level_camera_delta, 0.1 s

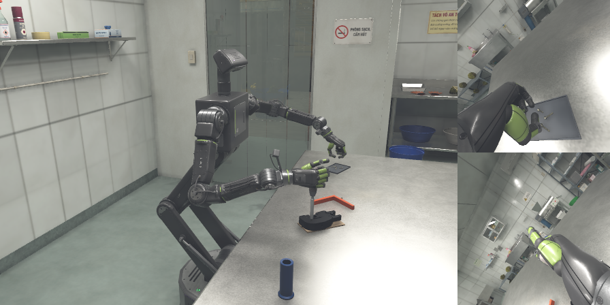R 355 500 1393, 78 -8 62, 62 0 -79, 0, tips 65 95 80, 22 51 80, 5 50 79, -12 48 78, -30 54 80. L 594 686 2043, 3 100 -2, -90 4 44, 4, tips 18 -33 106, 18 -60 108, 6 -43 74, -10 -40 66, -21 -39 60. Base. Camera 749, -1 30 95, 100 2 0

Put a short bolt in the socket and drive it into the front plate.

R499507500500500500500t499500500i500499497m500499497r500500498l500498498 L500500500500500500501t499500501i500499500m500500500r500500500l500500500 B500500500
